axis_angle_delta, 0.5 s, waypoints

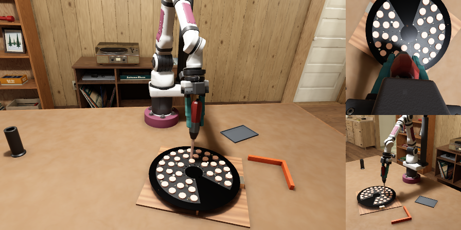R 351 67 176, 26 4 -97, 15 -99 0, 32. Camera 951 -117 520, -88 16 -46, 16 99 4

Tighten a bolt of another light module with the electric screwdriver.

position: 0.0 0.0 0.1; rotation: 0.00 0.00 1.00 1.0; gripper: 2.0
